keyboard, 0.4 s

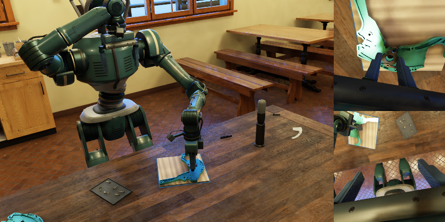R -187 270 1072, 0 100 0, -87 0 -49, 110. L 57 692 1044, 0 100 -1, 15 1 99, 31. Base. Camera 740, -3 39 92, 100 7 0

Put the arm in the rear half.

L> a1 f7 w4 k3 x30
